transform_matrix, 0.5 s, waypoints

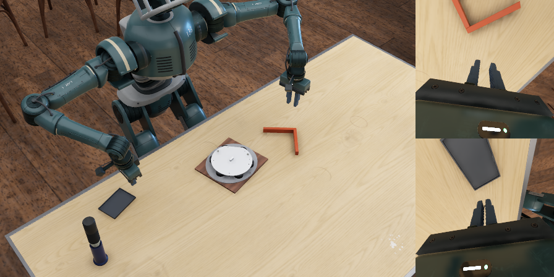R 316 -368 76, -10 16 -98, -100 -2 10, 6. L 409 340 98, 0 0 -100, -98 -20 0, 22. Base. Camera 1393 -872 1432, -55 44 -71, 64 77 -2
right matrix: 0.005 -0.995 -0.100 0.316 -0.987 -0.021 0.160 -0.368 -0.161 0.098 -0.982 0.076; gripper: 0.006
left matrix: 0.201 -0.980 0.001 0.409 -0.980 -0.201 0.001 0.340 -0.001 -0.002 -1.000 0.098; gripper: 0.022
base: 0.000 0.000 0.000

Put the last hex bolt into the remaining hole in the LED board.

right matrix: 0.530 -0.845 -0.077 0.345 -0.776 -0.519 0.358 -0.312 -0.343 -0.130 -0.930 0.078; gripper: 0.000
left matrix: 0.201 -0.980 0.007 0.409 -0.980 -0.201 -0.001 0.340 0.003 -0.007 -1.000 0.098
